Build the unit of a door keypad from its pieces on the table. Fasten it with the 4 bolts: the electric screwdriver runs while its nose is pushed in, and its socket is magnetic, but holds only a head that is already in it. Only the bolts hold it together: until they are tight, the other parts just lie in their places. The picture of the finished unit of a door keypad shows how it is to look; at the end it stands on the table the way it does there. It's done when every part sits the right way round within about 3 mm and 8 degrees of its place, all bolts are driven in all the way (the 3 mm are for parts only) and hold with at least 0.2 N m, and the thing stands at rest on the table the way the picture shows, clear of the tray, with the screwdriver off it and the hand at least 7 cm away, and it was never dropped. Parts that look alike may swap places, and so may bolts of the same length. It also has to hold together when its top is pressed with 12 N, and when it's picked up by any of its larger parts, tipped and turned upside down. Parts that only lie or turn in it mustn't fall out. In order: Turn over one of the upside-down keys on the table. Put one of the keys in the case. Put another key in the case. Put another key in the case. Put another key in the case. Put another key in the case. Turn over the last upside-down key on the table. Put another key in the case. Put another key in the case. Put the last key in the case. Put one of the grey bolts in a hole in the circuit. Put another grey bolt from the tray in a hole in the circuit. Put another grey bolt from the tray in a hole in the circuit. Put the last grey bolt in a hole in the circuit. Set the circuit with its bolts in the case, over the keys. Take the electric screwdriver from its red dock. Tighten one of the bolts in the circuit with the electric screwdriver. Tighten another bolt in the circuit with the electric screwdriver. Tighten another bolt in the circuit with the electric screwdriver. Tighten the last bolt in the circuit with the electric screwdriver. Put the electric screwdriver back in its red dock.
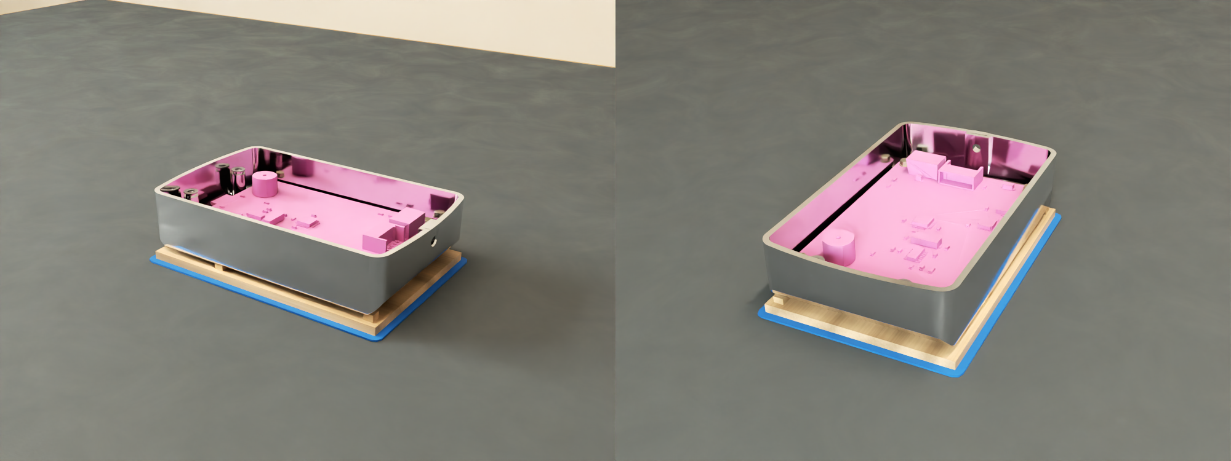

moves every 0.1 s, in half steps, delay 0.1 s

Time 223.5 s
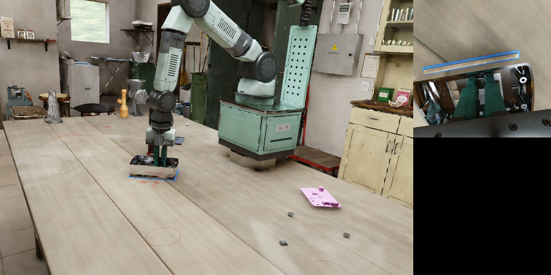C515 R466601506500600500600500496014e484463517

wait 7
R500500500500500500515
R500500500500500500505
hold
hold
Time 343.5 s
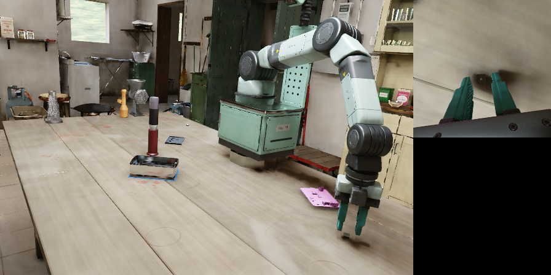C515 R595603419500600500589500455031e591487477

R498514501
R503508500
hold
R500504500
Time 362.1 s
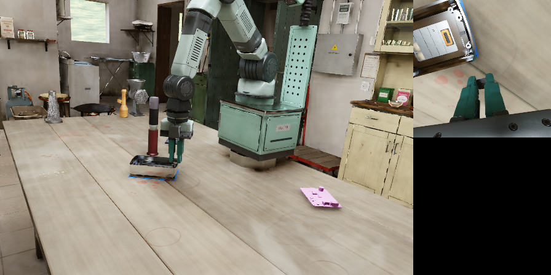C515 R477586484500600500599500489014e500453507

R410500550500492500500
R410506550500492500500
R429526539500492500500
R458552523
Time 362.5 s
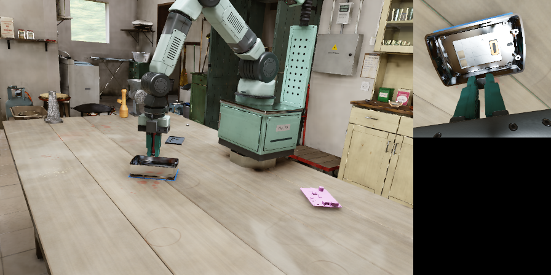C515 R458587495500600500600500495014e488457517

R481558508
R494546502
R497524500500500503500
hold
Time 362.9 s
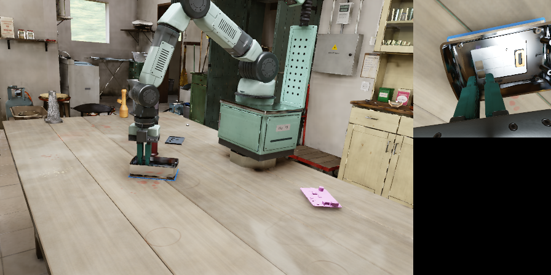C515 R454597497500600500600500496014e484465515

hold
hold
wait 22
R501504502
R501510502
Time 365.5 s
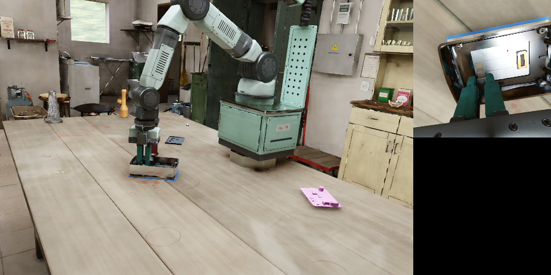C515 R454598497500600500600500496014e484465515

R501514502
R500514500
R500510500
R500506500
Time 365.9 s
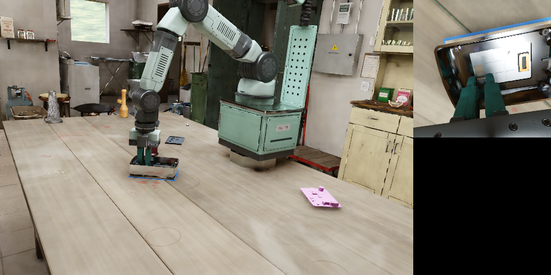C515 R454601497500600500600500496014e483467514

hold
hold
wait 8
R497500500
hold
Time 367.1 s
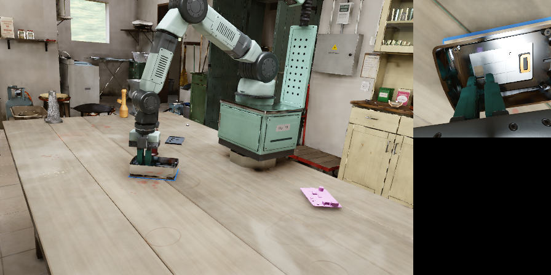C515 R454601497500600500600500496014e482468514

hold
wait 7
R500500500499500498514
R500500500499500498505
R500500500500500500500
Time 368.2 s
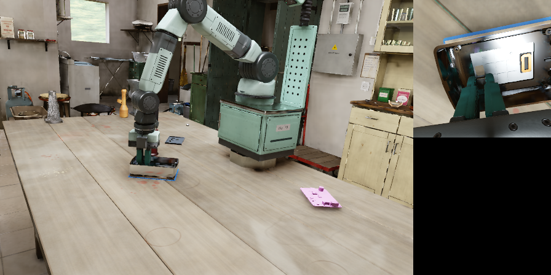C515 R454601497500600500600500496020e482468515

hold
hold
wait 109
R500494500
R500482500
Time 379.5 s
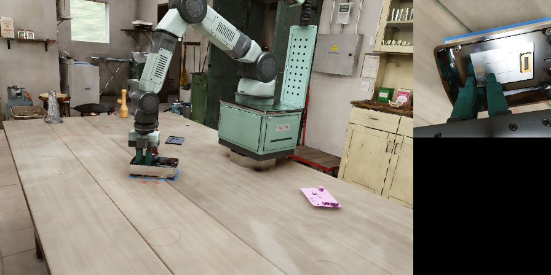C515 R454600497500600500600500496019e482467515

R500462500
R500436500e529450509
R501416502
R500404503
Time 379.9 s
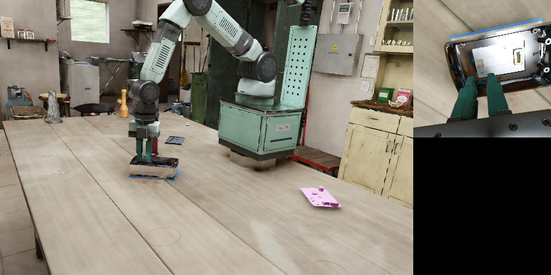C515 R454588497500600500600500496019e488458517

R503400515502506499500
R510406537502512499500
R515416558500518500500
R514428574500524500500
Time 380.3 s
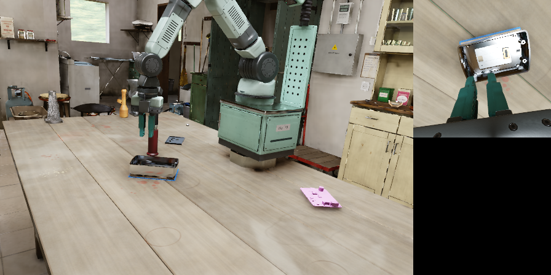C515 R456568504500600500599500488019e498442526

R516440580500528500500
R515444583500528500500
R516446584500530497500
R516448584500530497500
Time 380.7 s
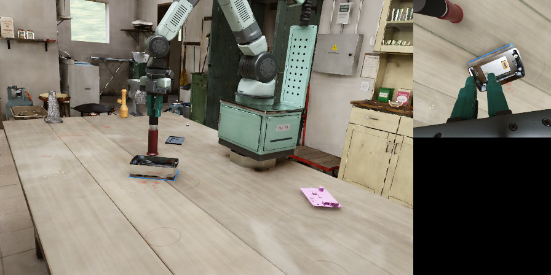C515 R459555522500600500595500468019e507432537

R516448587500530500500
R517450592500532500500
R516452594502534499500
R514458598502534499500
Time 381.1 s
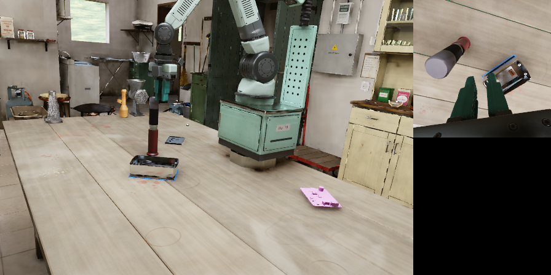C515 R463544541500600499584500446019e518425547

R510466599502534499500
R508472600500538500500
R508478600500538500500
R507486603502538499500
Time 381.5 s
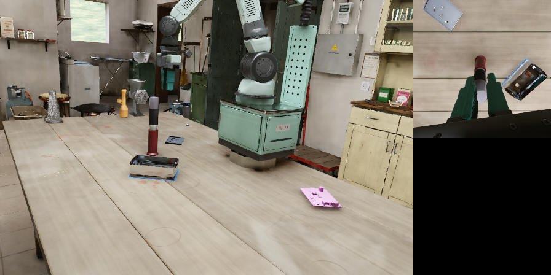C515 R465538562500600499567500426019e523423554

R508490610502542499500
R509496609500542500500
R509500612500542500500
R507504609502540499500
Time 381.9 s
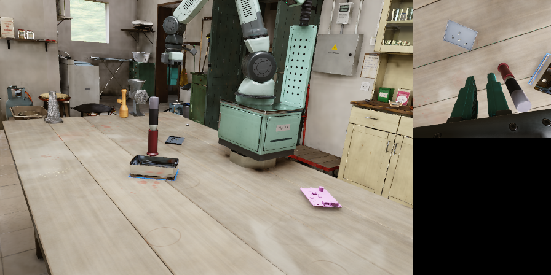C515 R467537589500600499538499407019e521423560

R507508606502538499505
R507512603503536500500
R508518600501534502503
R511524601500532500500
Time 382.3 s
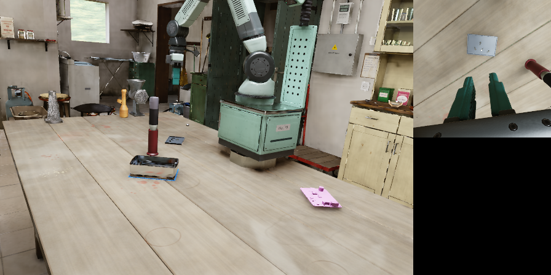C515 R469539608500600500515500401024e514427567

R513528604500532500500
R516532597500530500503
R516536597502530499505
R513540597503528500500e456542551
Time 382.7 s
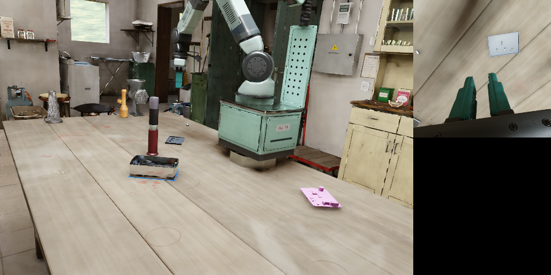C515 R472547632500600499489499401027e505434578

R513542597501526502503
R513542594500524500500
R513544594500524500504
R512544592501524502500
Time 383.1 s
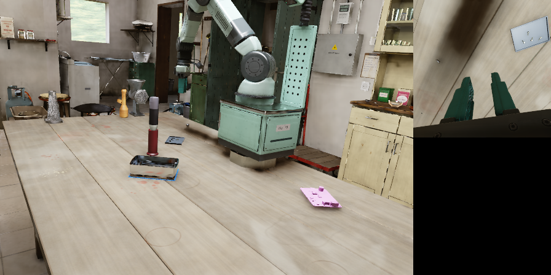C515 R475555650500600499473499404034e497445592

R513544589503522500503
R512546592502522499500
R513550594500522500500
R515556590501522502500
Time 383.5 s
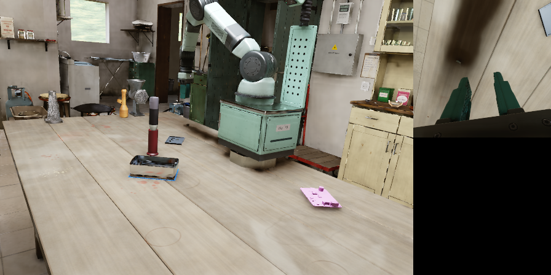C515 R478565670500600499458500409037e494458607

R510566576501520502504
R507580561501516502500
R507590544500512500500
R507592527
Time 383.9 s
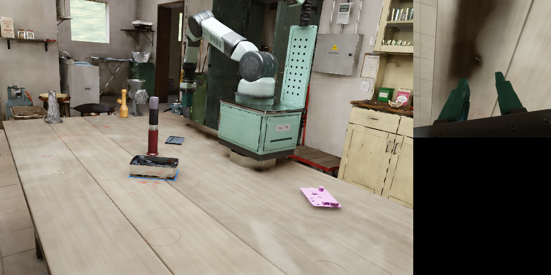C515 R480584684500600499446499416041e494475619

R504580512503502500500
R500556503
R498530501
R498512501
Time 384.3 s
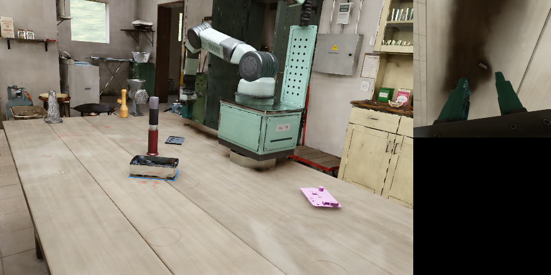C515 R480594685500600500446500416041e493484623

hold
hold
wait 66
R502500499500496500500
R502502499500486500503
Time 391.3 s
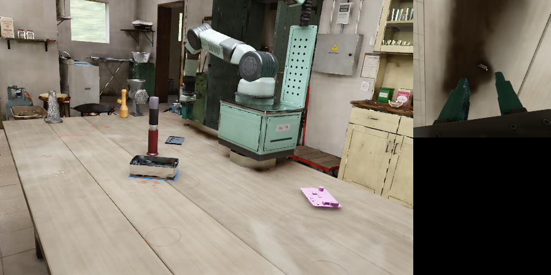C515 R480595685500600500447500415041e493484623

R502504496500472500500
R504508495500456500495
R507508493500444500500e509496506
R509510491500436500490
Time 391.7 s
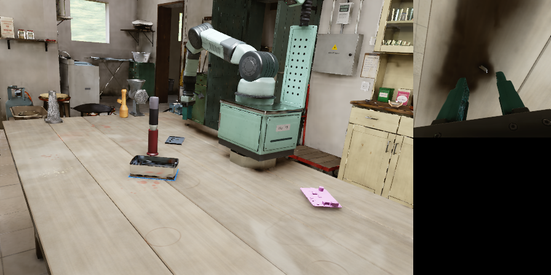C515 R481596684500600500469500405044e495483624

R507510490500434500500
R507510490500434500500
R506514491500440500500
R503520493500452500500
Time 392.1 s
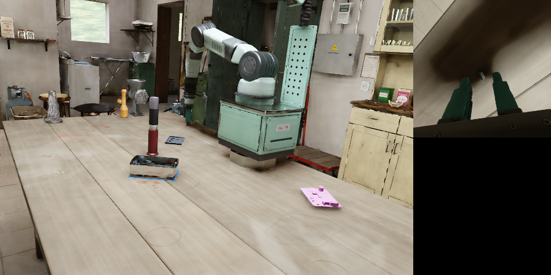C515 R483598682500600500521500402034e499481627

R504524492500470500500
R506520488500488500503
R507512485
R506506484500500500500
